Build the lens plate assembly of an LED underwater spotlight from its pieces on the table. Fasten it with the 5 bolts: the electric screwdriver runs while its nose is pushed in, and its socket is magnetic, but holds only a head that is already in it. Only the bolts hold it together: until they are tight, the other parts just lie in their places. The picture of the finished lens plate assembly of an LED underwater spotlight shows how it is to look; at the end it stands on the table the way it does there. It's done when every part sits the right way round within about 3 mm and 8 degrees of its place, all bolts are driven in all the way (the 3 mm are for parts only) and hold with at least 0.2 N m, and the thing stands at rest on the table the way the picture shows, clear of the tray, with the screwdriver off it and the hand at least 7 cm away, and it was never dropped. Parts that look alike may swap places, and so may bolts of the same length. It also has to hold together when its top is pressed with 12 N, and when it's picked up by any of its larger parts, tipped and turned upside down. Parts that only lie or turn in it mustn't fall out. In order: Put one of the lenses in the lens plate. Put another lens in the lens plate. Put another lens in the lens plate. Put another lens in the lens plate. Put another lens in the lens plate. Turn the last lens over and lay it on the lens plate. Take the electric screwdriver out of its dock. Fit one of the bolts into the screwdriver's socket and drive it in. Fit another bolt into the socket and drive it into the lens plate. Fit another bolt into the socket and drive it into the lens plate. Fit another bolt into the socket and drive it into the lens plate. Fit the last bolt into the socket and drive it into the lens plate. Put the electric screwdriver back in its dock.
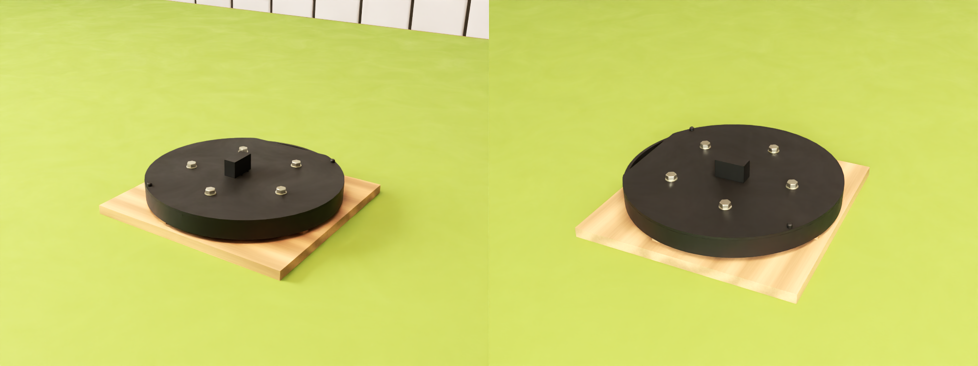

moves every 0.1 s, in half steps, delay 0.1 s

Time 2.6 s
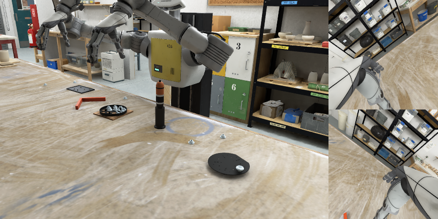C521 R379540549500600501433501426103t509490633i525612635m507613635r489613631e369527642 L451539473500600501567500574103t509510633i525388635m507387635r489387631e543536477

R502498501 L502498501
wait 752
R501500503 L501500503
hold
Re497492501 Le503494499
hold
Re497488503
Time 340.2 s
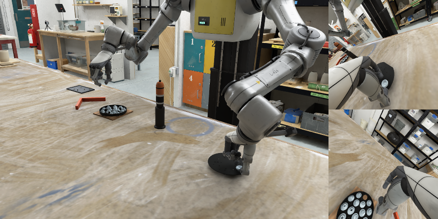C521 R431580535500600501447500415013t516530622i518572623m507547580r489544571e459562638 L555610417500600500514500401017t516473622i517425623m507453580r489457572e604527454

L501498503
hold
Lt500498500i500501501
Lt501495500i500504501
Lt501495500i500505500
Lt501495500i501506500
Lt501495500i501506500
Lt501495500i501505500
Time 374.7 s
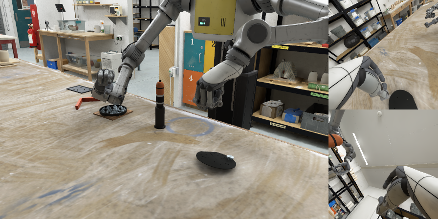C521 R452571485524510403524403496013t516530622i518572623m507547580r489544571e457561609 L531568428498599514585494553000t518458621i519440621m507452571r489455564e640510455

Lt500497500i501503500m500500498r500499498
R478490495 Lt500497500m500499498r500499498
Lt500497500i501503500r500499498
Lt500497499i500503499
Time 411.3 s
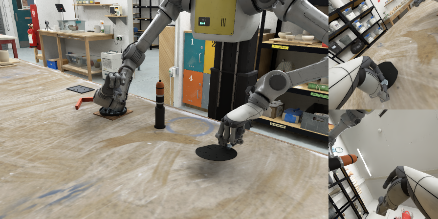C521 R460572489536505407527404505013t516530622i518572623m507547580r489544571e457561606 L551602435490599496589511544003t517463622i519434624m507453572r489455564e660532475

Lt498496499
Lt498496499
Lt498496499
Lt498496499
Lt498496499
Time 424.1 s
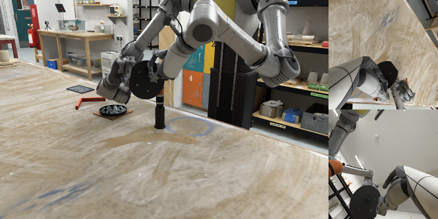C521 R471556482546499411522403512013t516530622i518572623m507547580r489544571e456558602 L487542461446512583519405526003t517463622i519434624m507453572r489455564e593546467

L466478534511498509500t498496499
L472482530510498506500t498496498
L477486523508498506500t498496498
L484488517507498505500t498496498
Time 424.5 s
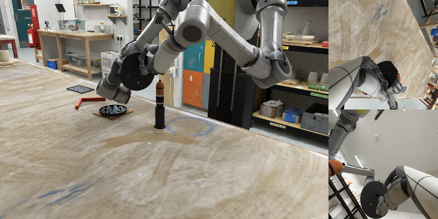C521 R471556482546499411522403512013t516530622i518572623m507547580r489544571e456558602 L481539467445503583524405519003t517463622i519434624m507453572r489455564e588548469

L489492511t498496499
L495494507t498496499
Lt498496499
Lt498496499
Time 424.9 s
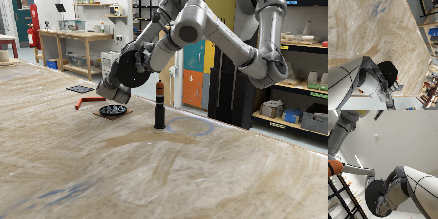C521 R471556482546499411522403512013t516530622i518572623m507547580r489544571e456558602 L479538468444501583525405518003t517463622i519434624m507453572r489455564e587549470

L501498503502500501500t498496499
Lt498496499
Lt498496498
Lt498496498
Lt498496498
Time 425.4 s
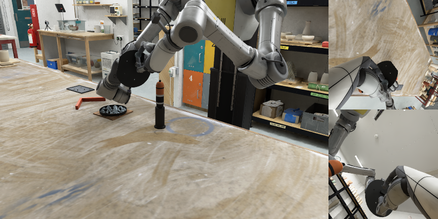C521 R471556482546499411522403512013t516530622i518572623m507547580r489544571e456558602 L479537469444500583525405517003t517463622i519434624m507453572r489455564e587549470

Lt498496499
Lt498496499
Lt498496499
Lt498496499
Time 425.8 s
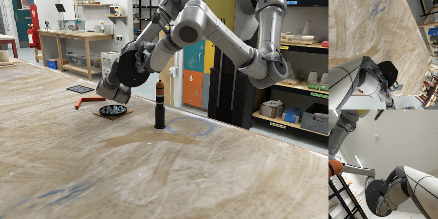C521 R471556482546499411522403512013t516530622i518572623m507547580r489544571e456558602 L479537469444500583525405517003t517463622i519434624m507453572r489455564e587549470

Lt498496499
Lt498496499
Lt498496499
Lt498496498
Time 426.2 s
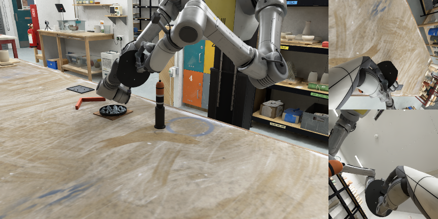C521 R471556482546499411522403512013t516530622i518572623m507547580r489544571e456558602 L479537469444500583525405517003t517463622i519434624m507453572r489455564e587549470

Lt498496498
Lt498496498
Lt498496499
Lt498496499
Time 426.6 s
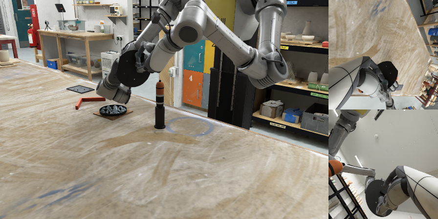C521 R471556482546499411522403512013t516530622i518572623m507547580r489544571e456558602 L479537469444500583525405517003t517463622i519434624m507453572r489455564e587549470

Lt498496499
Lt498496499
Lt498496499
Lt498496499
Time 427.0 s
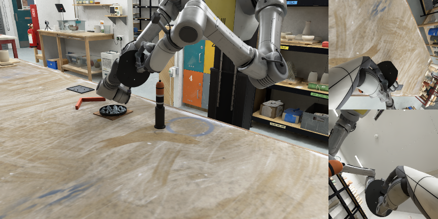C521 R471556482546499411522403512013t516530622i518572623m507547580r489544571e456558602 L479537469444500583525405517003t517463622i519434624m507453572r489455564e587549470

Lt498496499
Lt498496498
Lt498496498
Lt498496498
Lt498496499
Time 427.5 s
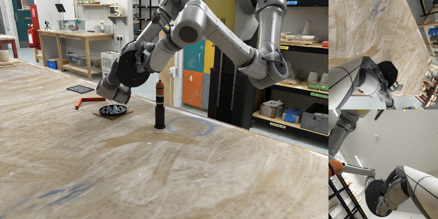C521 R471556482546499411522403512013t516530622i518572623m507547580r489544571e456558602 L479537469444500583525405517003t517463622i519434624m507453572r489455564e587549470

Lt498496499
Lt498496499
Lt498496499
Lt498496499
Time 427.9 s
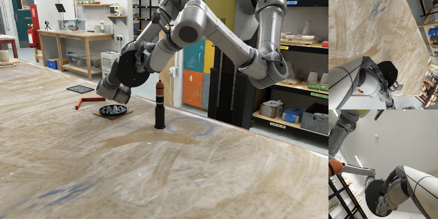C521 R471556482546499411522403512013t516530622i518572623m507547580r489544571e456558602 L479537469444500583525405517003t517463622i519434624m507453572r489455564e587549470

Lt498496499
Lt498496498
Lt498496498
Lt498496498
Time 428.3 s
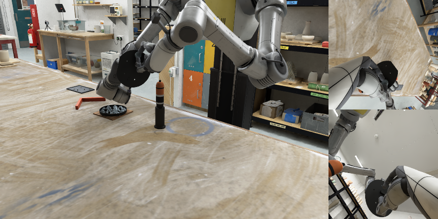C521 R471556482546499411522403512013t516530622i518572623m507547580r489544571e456558602 L479537469444500583525405517003t517463622i519434624m507453572r489455564e587549470

Lt498496499
Lt498496499
Lt498496499
Lt498496499
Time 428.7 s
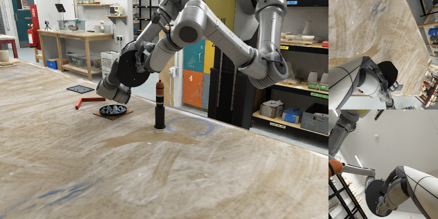C521 R471556482546499411522403512013t516530622i518572623m507547580r489544571e456558602 L479537469444500583525405517003t517463622i519434624m507453572r489455564e587549470

Lt498496499
Lt498496499
Lt498496499
Lt498496498
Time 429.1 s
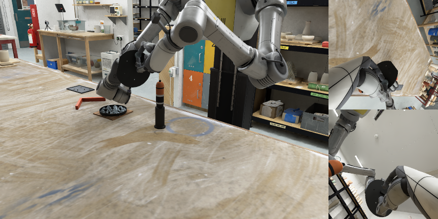C521 R471556482546499411522403512013t516530622i518572623m507547580r489544571e456558602 L479537469444500583525405517003t517463622i519434624m507453572r489455564e587549470

Lt498496498
Lt498496498
Lt498496499
Lt498496499
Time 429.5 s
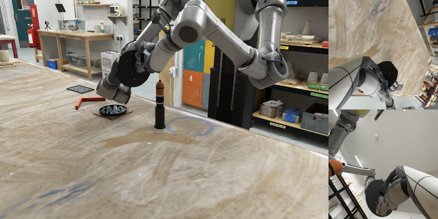C521 R471556482546499411522403512013t516530622i518572623m507547580r489544571e456558602 L479537469444500583525405517003t517463622i519434624m507453572r489455564e587549470

Lt498496499
Lt498496499
Lt498496499
Lt498496499
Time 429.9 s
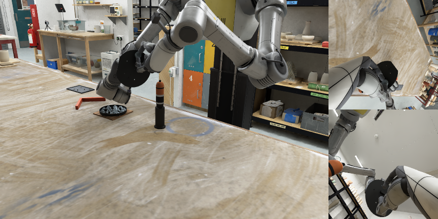C521 R471556482546499411522403512013t516530622i518572623m507547580r489544571e456558602 L479537469444500583525405517003t517463622i519434624m507453572r489455564e587549470

Lt498496499
Lt498496498
Lt498496498
Lt498496498
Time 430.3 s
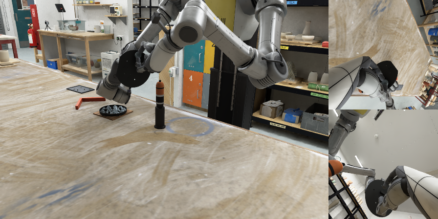C521 R471556482546499411522403512013t516530622i518572623m507547580r489544571e456558602 L479537469444500583525405517003t517463622i519434624m507453572r489455564e587549470

Lt498496499
Lt498496499
Lt498496499
Lt498496499
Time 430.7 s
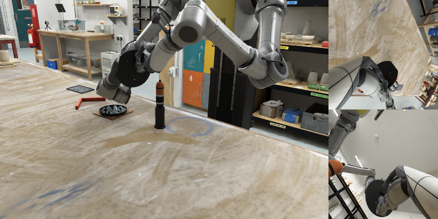C521 R471556482546499411522403512013t516530622i518572623m507547580r489544571e456558602 L479537469444500583525405517003t517463622i519434624m507453572r489455564e587549470

Lt498496499
Lt498496499
Lt498496498
Lt498496498
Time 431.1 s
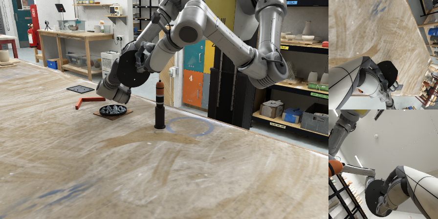C521 R471556482546499411522403512013t516530622i518572623m507547580r489544571e456558602 L479537469444500583525405517003t517463622i519434624m507453572r489455564e587549470

Lt498496498
Lt498496499
Lt498496499
Lt498496499
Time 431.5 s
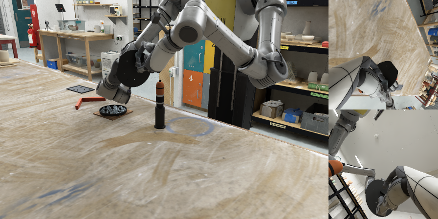C521 R471556482546499411522403512013t516530622i518572623m507547580r489544571e456558602 L479537469444500583525405517003t517463622i519434624m507453572r489455564e587549470

Lt498496499
Lt498496499
Lt498496499
Lt498496499
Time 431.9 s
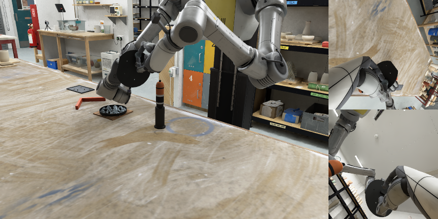C521 R471556482546499411522403512013t516530622i518572623m507547580r489544571e456558602 L479537469444500583525405517003t517463622i519434624m507453572r489455564e587549470

Lt498496498
Lt498496498
Lt498496498
R502494501 Lt498496499
